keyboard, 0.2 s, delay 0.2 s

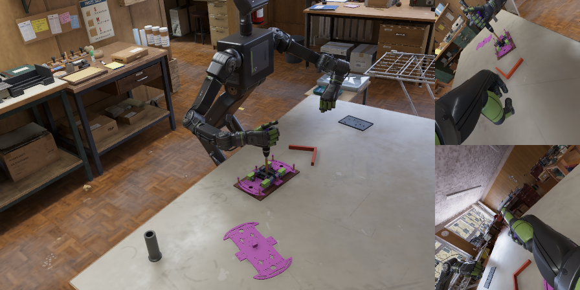R 173 762 1367, 81 -5 59, 58 -6 -81, 0, tips 67 95 80, 22 48 78, 5 46 77, -12 44 76, -29 46 76. L 451 866 1665, -1 100 0, 64 0 77, 4, tips 17 -33 107, 18 -61 108, 6 -44 74, -10 -40 66, -21 -39 59. Base. Camera 1759, -5 52 85, 100 9 0

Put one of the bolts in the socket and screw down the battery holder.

-
